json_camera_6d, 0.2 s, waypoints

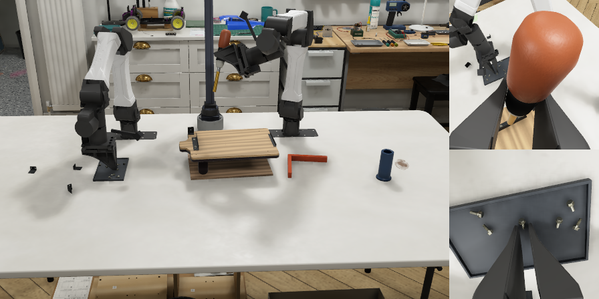R -355 54 1729, -1 90 43, 4 43 -90, 11. L -17 -301 1692, -91 27 31, 32 1 95, 29. Camera 835, 0 -90 -44
{"right": {"position": [-0.355, 0.054, 1.729], "rotation": [0.999, -0.014, 0.043, 0.044, 0.426, -0.904], "gripper": 0.011}, "left": {"position": [-0.017, -0.301, 1.692], "rotation": [-0.255, -0.962, 0.093, 0.324, 0.006, 0.946], "gripper": 0.029}}

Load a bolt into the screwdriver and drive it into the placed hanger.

{"right": {"position": [-0.355, 0.048, 1.724], "rotation": [0.999, -0.014, 0.045, 0.047, 0.422, -0.905], "gripper": 0.011}, "left": {"position": [-0.017, -0.301, 1.692], "rotation": [-0.249, -0.964, 0.091, 0.332, 0.003, 0.943], "gripper": 0.020}}
